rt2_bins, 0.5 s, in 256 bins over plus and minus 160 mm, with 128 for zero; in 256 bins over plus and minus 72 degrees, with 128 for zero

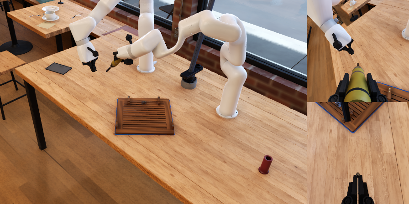R 465 -389 146, -4 46 -88, 100 -3 -6, 2. L 446 -169 297, -9 -78 -61, -83 40 -39, 33. Camera 1456 942 1137, -61 -52 -60, -68 73 6

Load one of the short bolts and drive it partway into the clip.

0 126 150 127 132 123 137 255 129 105 114 126 128 129 255
